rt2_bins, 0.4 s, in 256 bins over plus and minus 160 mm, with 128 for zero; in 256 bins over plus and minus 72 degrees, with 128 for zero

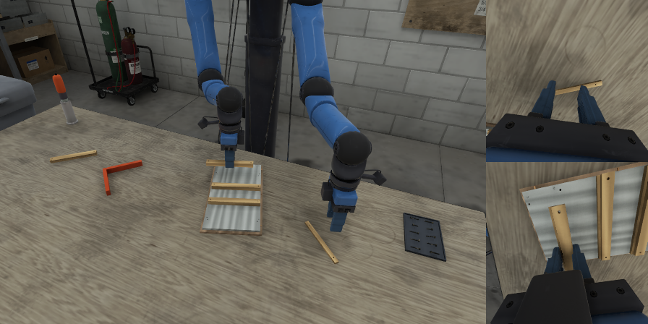R 486 129 64, 0 -1 -100, 93 37 -1, 21. L 614 500 71, 0 0 -100, 93 37 0, 40. Base. Camera 1240 524 665, -74 -34 -58, -42 91 1

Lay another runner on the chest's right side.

0 128 128 128 128 128 128 254 128 128 128 128 128 128 146 128 145 128
